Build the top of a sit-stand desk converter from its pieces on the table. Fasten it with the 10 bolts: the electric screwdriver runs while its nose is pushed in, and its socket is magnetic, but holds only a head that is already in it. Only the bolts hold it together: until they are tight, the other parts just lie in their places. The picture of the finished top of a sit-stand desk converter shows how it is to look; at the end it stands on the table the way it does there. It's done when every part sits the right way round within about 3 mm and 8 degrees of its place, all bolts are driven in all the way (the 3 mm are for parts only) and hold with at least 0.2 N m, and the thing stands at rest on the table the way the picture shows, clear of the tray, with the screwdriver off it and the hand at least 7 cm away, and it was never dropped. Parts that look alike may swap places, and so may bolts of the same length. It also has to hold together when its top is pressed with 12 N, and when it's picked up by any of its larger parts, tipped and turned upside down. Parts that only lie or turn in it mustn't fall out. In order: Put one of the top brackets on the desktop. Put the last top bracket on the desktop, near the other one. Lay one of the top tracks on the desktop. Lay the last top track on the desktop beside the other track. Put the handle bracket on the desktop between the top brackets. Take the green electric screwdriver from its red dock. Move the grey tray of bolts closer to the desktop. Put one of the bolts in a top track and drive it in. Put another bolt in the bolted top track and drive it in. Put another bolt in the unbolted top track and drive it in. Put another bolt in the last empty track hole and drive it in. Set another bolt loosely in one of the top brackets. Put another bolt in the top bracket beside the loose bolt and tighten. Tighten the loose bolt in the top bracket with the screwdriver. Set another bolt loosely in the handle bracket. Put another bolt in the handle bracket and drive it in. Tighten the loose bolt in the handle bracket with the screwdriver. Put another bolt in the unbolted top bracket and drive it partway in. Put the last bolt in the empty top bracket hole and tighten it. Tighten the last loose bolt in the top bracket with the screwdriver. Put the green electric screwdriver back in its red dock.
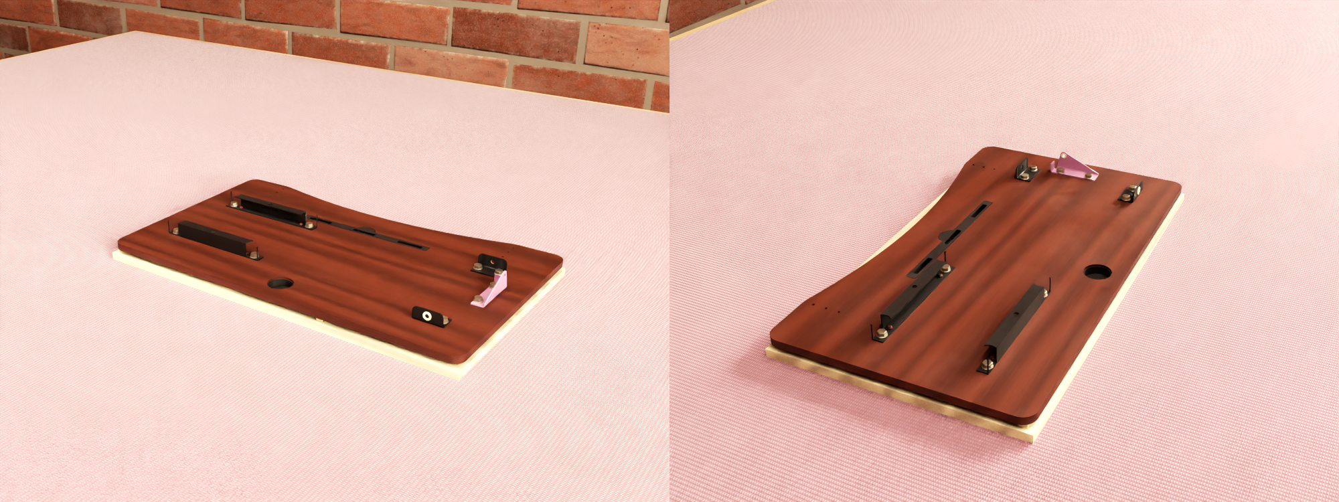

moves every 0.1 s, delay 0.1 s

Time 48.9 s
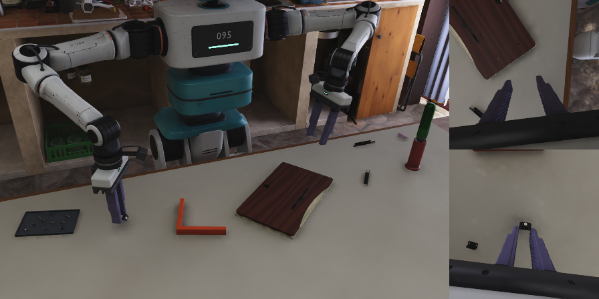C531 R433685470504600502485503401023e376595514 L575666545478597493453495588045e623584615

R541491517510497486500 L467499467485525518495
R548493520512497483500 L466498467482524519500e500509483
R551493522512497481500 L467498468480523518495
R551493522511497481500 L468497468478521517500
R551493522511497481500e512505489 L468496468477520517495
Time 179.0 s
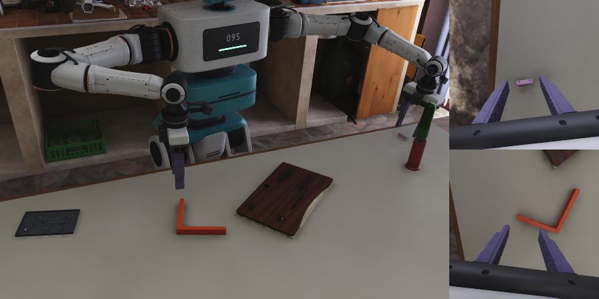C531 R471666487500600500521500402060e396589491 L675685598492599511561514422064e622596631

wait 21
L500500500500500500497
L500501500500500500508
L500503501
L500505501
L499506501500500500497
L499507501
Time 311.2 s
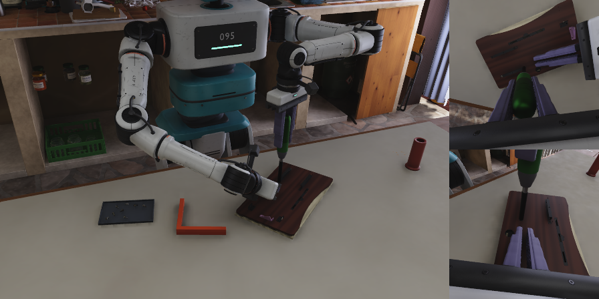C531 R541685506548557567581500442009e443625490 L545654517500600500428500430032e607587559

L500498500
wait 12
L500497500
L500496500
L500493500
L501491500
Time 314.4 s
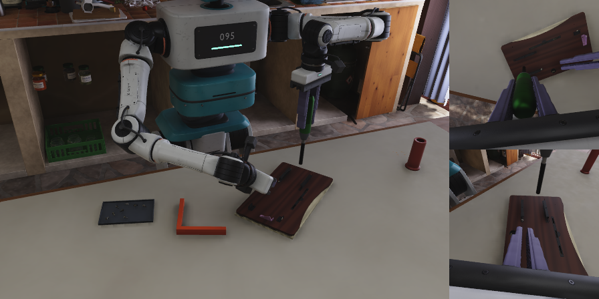C531 R537677502548559565578506438009e441638498 L561641523500600500428500430032e616581574

Re510518516
Re512517517
R494498498502505505500e503512512 L508496503
R484496494505513513500 L520491508
R476496492508520520500 L522490510
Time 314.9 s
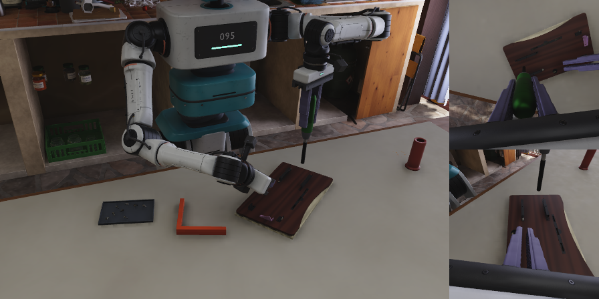C531 R534677501549561563571515431009e442646504 L566639525500600500428500430032e618581577

R473499494510525525500 L516493507
R472501495511528526500e472503504 L509496503
R472502495512530525500 L504497501
R472503495512531524500
R472503495512531523500
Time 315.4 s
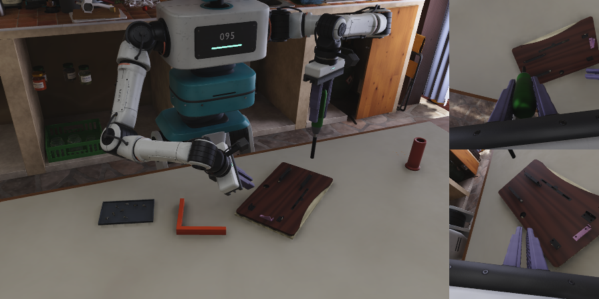C531 R518677498549572550510553415009e425646506 L571638527500600500428500430032e620581582

R472503495512532522500
R472502495512533521500
R472502495512534520500e476499509
R472502495512535519500
R472502495512535518500
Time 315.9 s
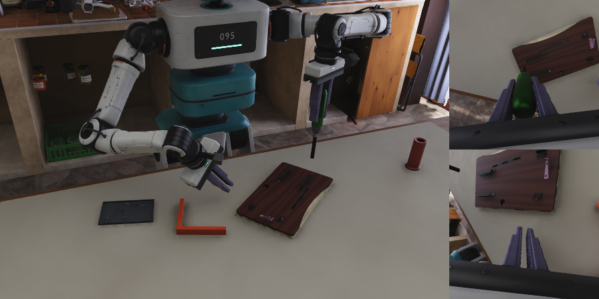C531 R502678496547580536440559447009e410645511 L571638527500600500428500430032e620581582

R471502495512535517500
R472502495511536516500
R472502495511537514500e477496514
R472502496511538513500
R472503495510538512500
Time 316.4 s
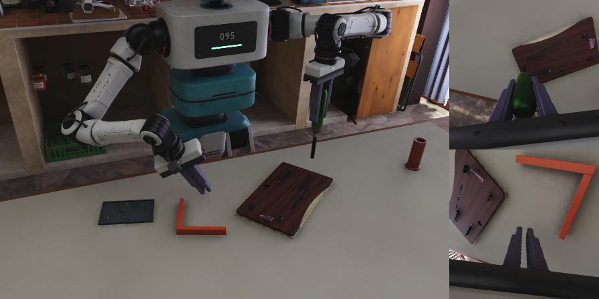C531 R488679493545586523411544507009e399643516 L571638527500600500428500430032e620581582

R472502494510538511500
R471502494510538509500
R471502495509539508500e479494519
R472502495509539507500
R472502495509539505500
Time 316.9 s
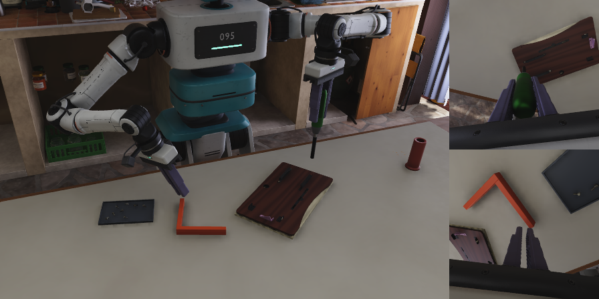C531 R471680490540591506442520579009e384638528 L571638527500600500428500430032e620581582

R471502495509540505500
R471501495508540503500e489500526
R471501495507540502500
R473503496507537501500e498510530
R476506496506533500500e505515529
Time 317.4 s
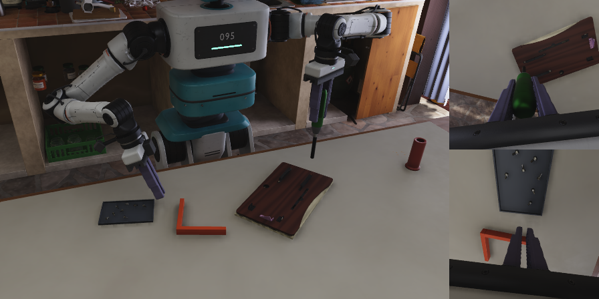C531 R456681488536593492506506600009e378637541 L571638527500600500428500430032e620581582

R481509497505526500500
R487510498503518500500
R493509498501510500500
R497508499
R500505500
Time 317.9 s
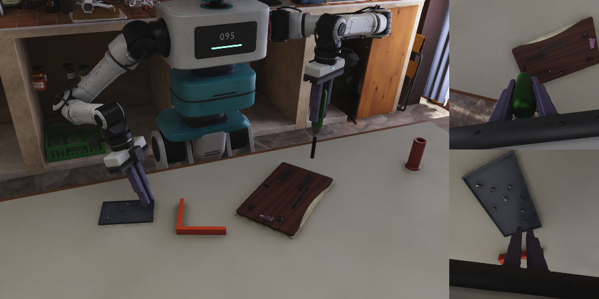C531 R449685487533593485542500591009e381643553 L571638527500600500428500430032e620581582

R500502500
R500500500
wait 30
R500501500500501500500
R500502500500502500500
R500503500501503500500
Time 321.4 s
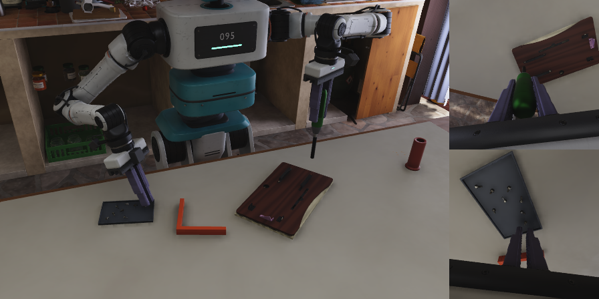C531 R448687487532593485542500591009e381643553 L571638527500600500428500430032e620581582

R500503499500503500500
R500504499500502500500
R500505500500502500500
R500504500
R500503501
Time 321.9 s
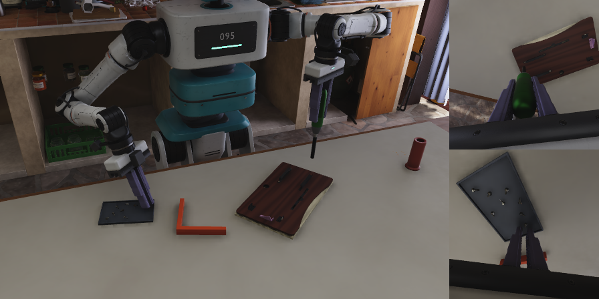C531 R449689487532593484547500588009e382645555 L571638527500600500428500430032e620581582

R500503500
hold
R499501500
R499501500500500500497
hold
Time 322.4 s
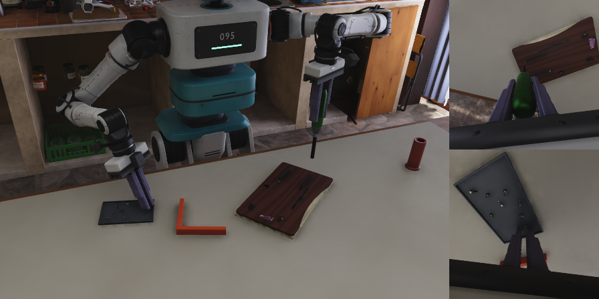C531 R449690487532593483546500589009e382645555 L571638527500600500428500430032e620581582

hold
hold
R500501500500500500497
hold
hold
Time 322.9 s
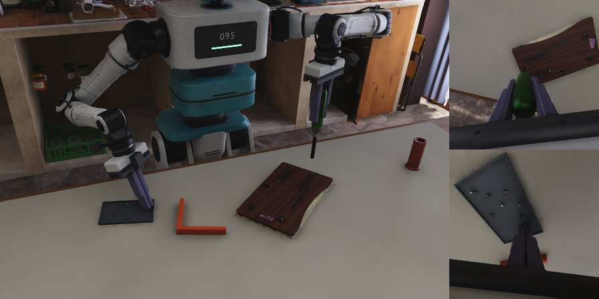C531 R448690487532593483546500589002e382645555 L571638527500600500428500430032e620581582

R500501500500500500508
hold
hold
hold
hold
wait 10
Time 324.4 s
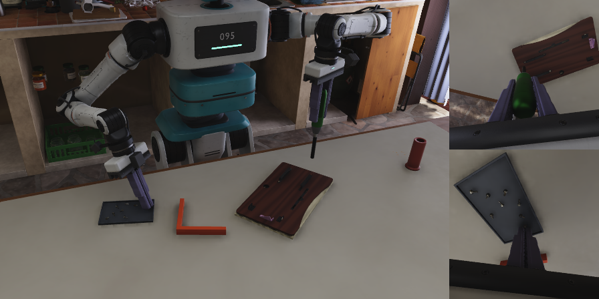C531 R448690487532593483546500589002e382645555 L571638527500600500428500430032e620581582

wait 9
R500501500500500500492
R500500500
R500499500
R500493500
R501487500
R505484502500495501500
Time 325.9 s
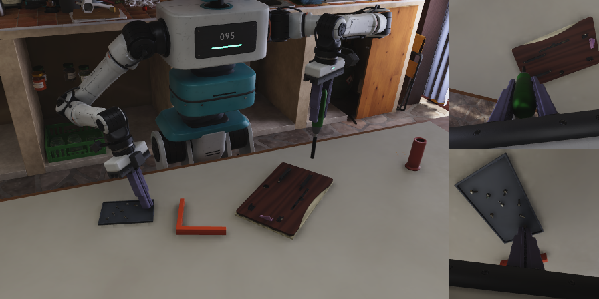C531 R448689487532593483547500588002e382645555 L571638527500600500428500430032e620581582

R510483503499489501500
R518486505497481501500
R525490507496474501500
R531494509495467500500
R536498510494462499500
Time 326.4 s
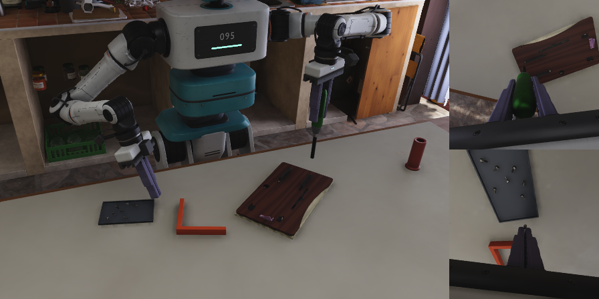C531 R456681489533594489520505598002e381641544 L571638527500600500428500430032e620581582

R538500510493461499500
R538500510493461498500
R538500511493460496500
R538500511492460494500
R539500511492461493500
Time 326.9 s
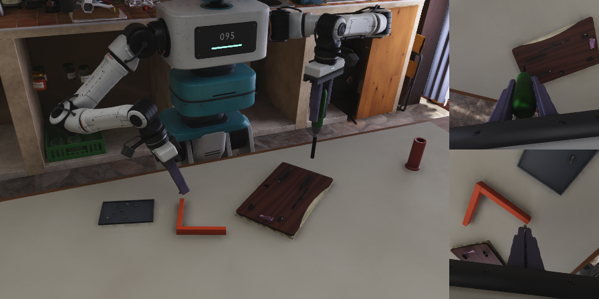C531 R476681494537593504449517584002e389641526 L571638527501600500428500430032e620581582

R538500511491461492500
R537500511491462491500
R537500512491462490500
R537500511490462489500
R537500510490463487500e530507490
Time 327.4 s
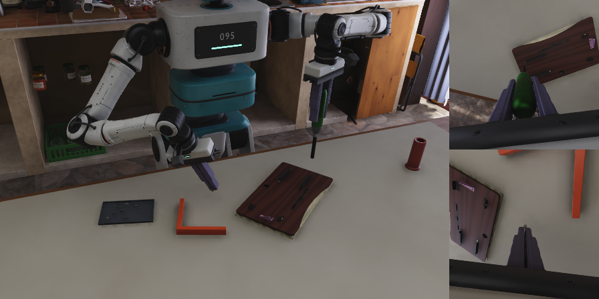C531 R498681500542589520410537523002e404646515 L571638527500600500428500430032e620581582

R537500510490463486500
R537500510489464485500
R537499510489464484500
R537499510489465483500
R537499510489466482500
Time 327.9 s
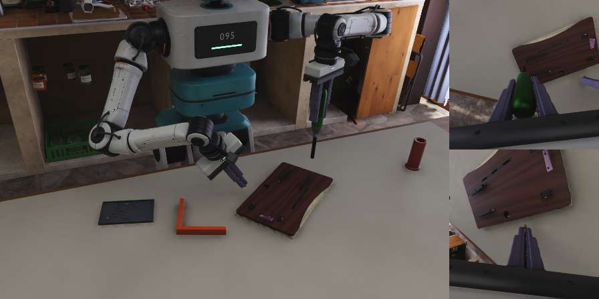C531 R521681506545582536437557447002e425648508 L571638527500600500428500430032e620581582

R536499511489466481500
R536499511489466479500
R537499510489467478500e533500500
R537499510489468477500
R537499510488469476500
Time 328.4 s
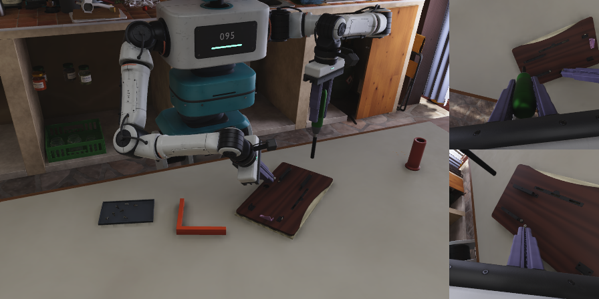C531 R539681511547574549499555417002e440647505 L571638527500600500428500430032e620581582

R537499510488470475500
R536498510488471475500
R534499510489474476500
R532499510490477477500
R528498512492482481500
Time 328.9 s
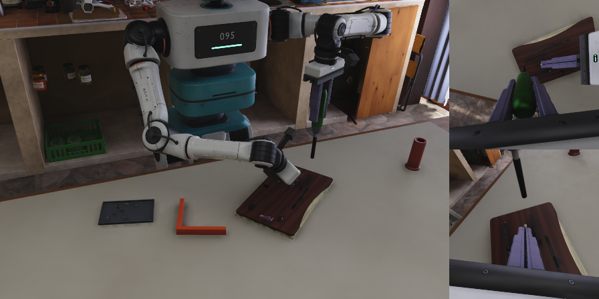C531 R561680517547563562569518430002e463642506 L571638527500600500428500430032e620581582

R523498513494488487500
R516498513497493493500
R510498511499497497500
R506498508
R504499506
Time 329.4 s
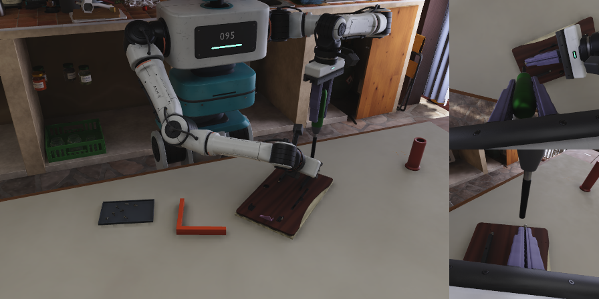C531 R571679522546560565581500442002e471640509 L571638527500600500428500430032e620581582

R502499503
hold
hold
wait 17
L500500500
L501500499
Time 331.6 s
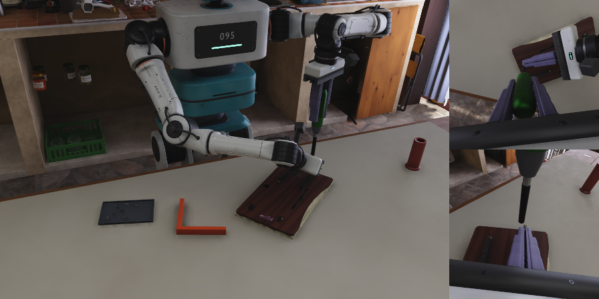C531 R572679524547560565581500442002e472640509 L571638527500600500428500430032e620581582

L503501498
L504502498
L503503499
L503503499
L502502499
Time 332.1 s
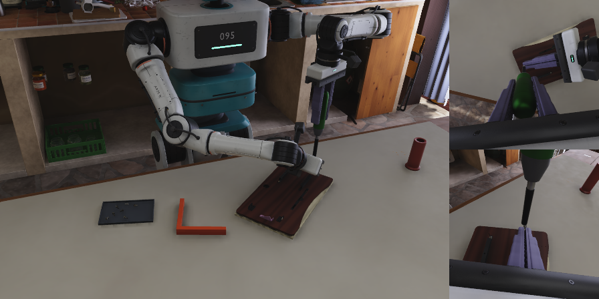C531 R572679524547560565581500442002e472640509 L572639526500600500428500430032e620582582

L501502499
L500502500
L500501500
L500501500
hold
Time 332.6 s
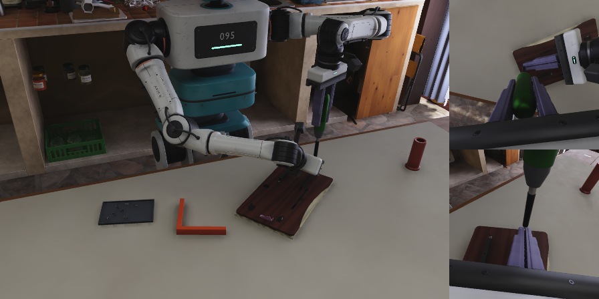C531 R572679524547560565581500442002e472640509 L573641525500600500428500430032e621583582

R500499500
L500500500
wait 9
L500500500500501500500
L500500500500506500500
L500500500500513500500
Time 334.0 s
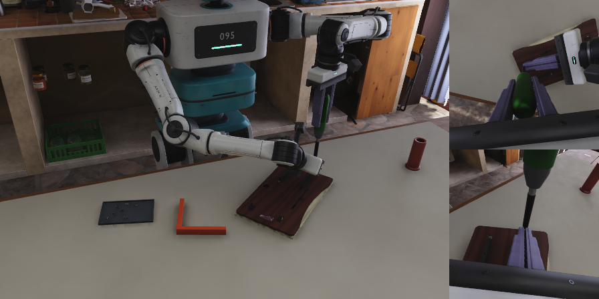C531 R572679524547560565581500442002e472640509 L573641525500600500428500431032e621583582

L500500500500521500500
L500500500500528500500
L500500500500533500500
L500501500500531500500
L500501500500518500500
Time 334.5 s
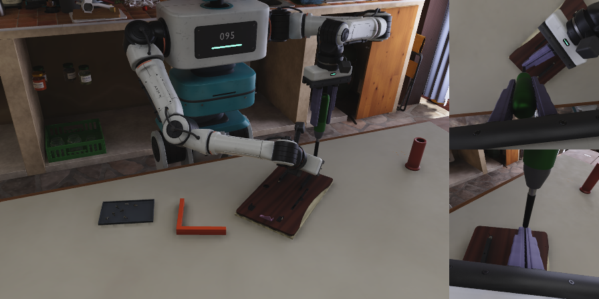C531 R572679524547560565581500442001e472640509 L573641525500600500405500468032e621584582

L500500500500501500500
L500500500499482500500
L500500500499468500500
L500500500500461500500e500495502
L500500500500458500500
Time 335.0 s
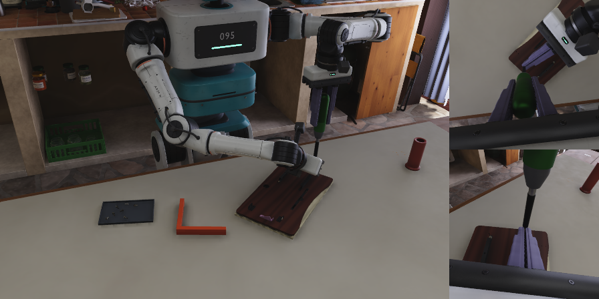C531 R572679524547560565581500442002e472640509 L573641525500600500412500452032e621583582

L499500500500457500500
L499500500500457500500
L500500500500460500500
L500500500500468500500
L500499500500483500500
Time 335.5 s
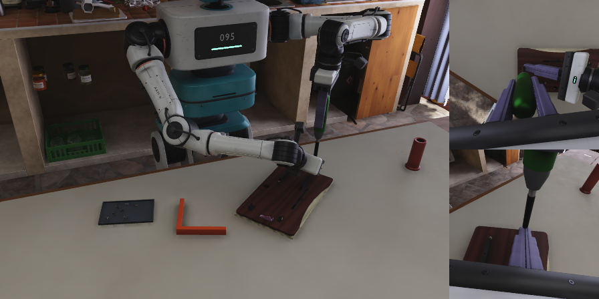C531 R572679524547560565581500442000e471641509 L573641525500600500467500406032e621582583

L500499500500500500500
L500499500500519500500
L500499500500531500500e500499500
L500500500500533500500
L500499500500529500500
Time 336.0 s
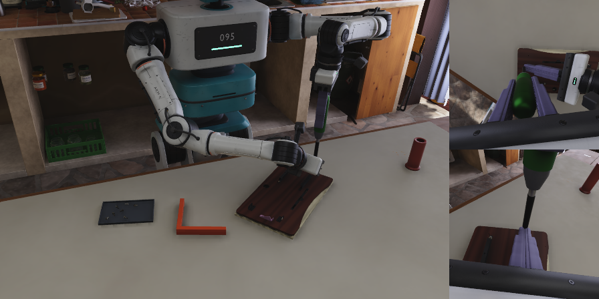C531 R572679524546560565581500442000e472640509 L573641525500600500451500413032e621582583

L500500500500521500500
L499499500500513500500
hold
hold
hold
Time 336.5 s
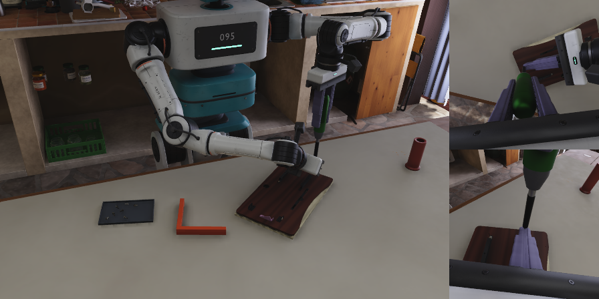C531 R572679524547560565581500442000e472640509 L572641525501600500428500430032e620583582

hold
L500500500
R500500500500500500514
R500500501500500500509
hold
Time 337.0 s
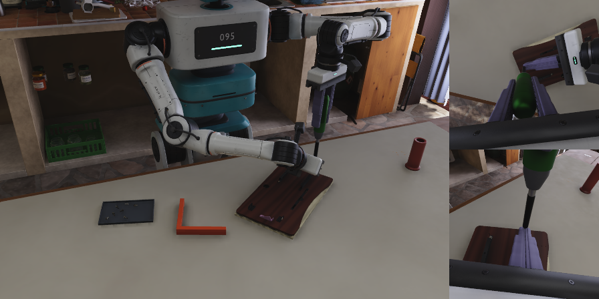C531 R572679524546560565581500442000e472640509 L573641525500600500429500430032e621583582

hold
hold
hold
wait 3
R499500499
R498501497
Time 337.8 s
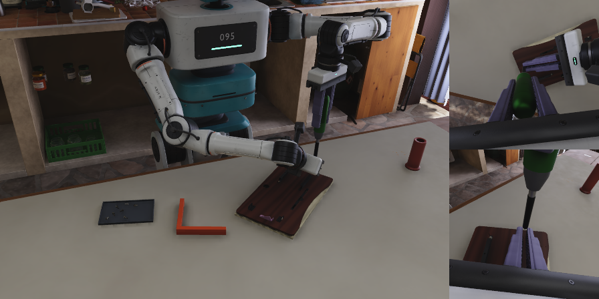C531 R572679524547560565581500442008e471641509 L573642525500600500429500430032e621583582

R496502494
R494502491
R492502488
R490502487501500499497
R490503487
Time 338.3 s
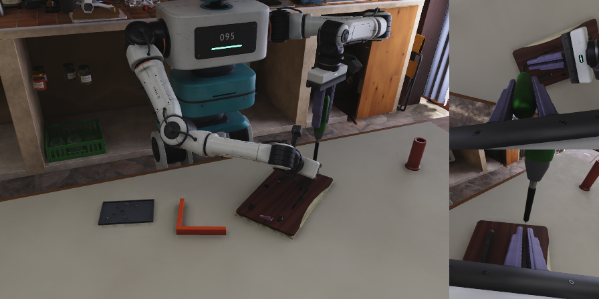C531 R569680519547559565581500442008e469640507 L573641525500600500429500430032e621583582

R492504490501500499500 L499501500
R495504493 L499504499
R497505496 L498506499
R499505498 L498507499
R500504500 L498509499
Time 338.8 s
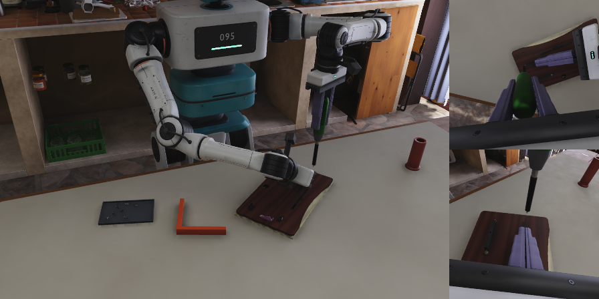C531 R566682515548558566581500442000e468640506 L572643525500600500429500430032e620584582

R500503501 L498509499
R500503500 L498507500
L499505500
L500504500
L500503500
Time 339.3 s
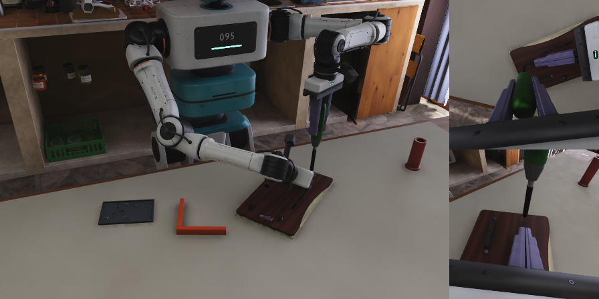C531 R566683515548557566581500442000e468640507 L571648525500600500429500430032e620586581

hold
hold
hold
hold
hold
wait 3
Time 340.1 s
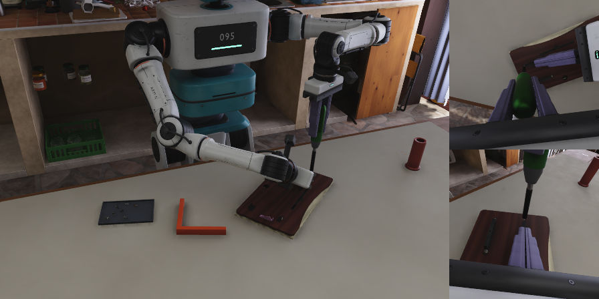C531 R566683515548557567581500442000e468640507 L571649525500600500429500430032e620586581

hold
hold
hold
hold
hold
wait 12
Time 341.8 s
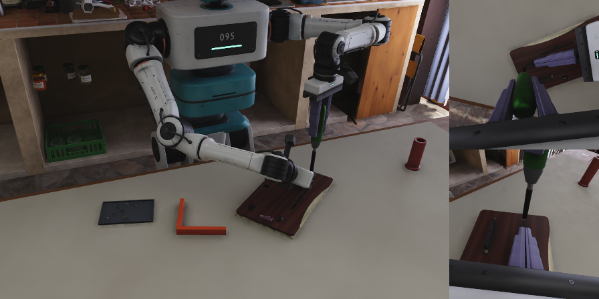C531 R566683515548557566581500442000e468640507 L571649525500600500429500430032e620586581

hold
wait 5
L500500500
hold
L500501499
L500501499
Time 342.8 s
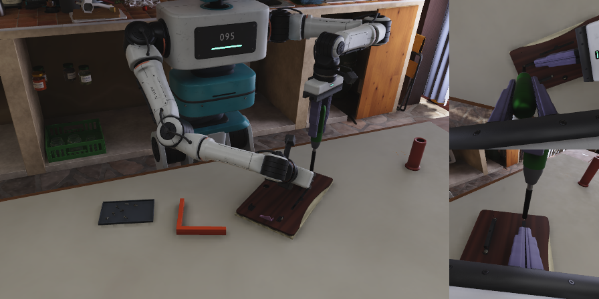C531 R566683515548557566581500442000e468640507 L571649525500600500429500430032e620587581

L500502500
hold
L501501500
L500501499
L500501499
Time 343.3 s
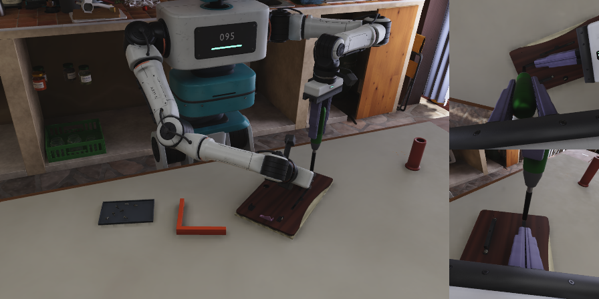C531 R566683515548557566581500442000e468640507 L571651525500600500429500430032e620587581

L500501500
L500501500
L500501500
L500501500
L500501500
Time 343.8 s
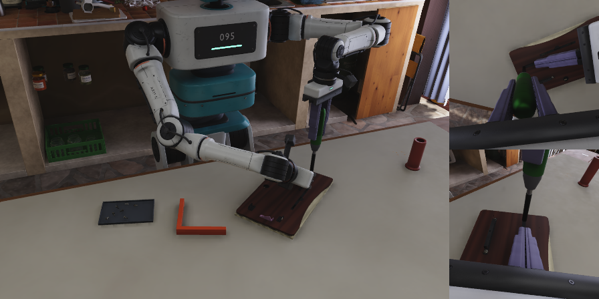C531 R566683515548557566581500442000e468640507 L571652525500600500429500430032e620588581

hold
L500500500
L500500499
hold
L500500500
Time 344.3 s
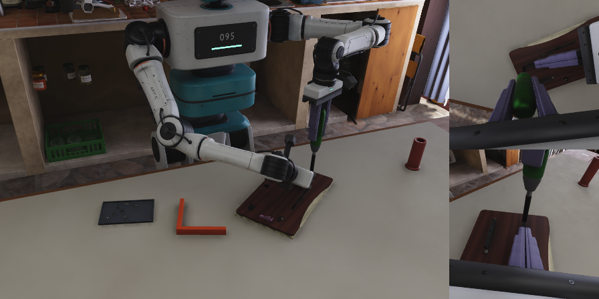C531 R566683515548557566581500442000e468640507 L571652524500600500429500430032e620588581

hold
L500499500
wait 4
L500500500
L500501500
L500502500
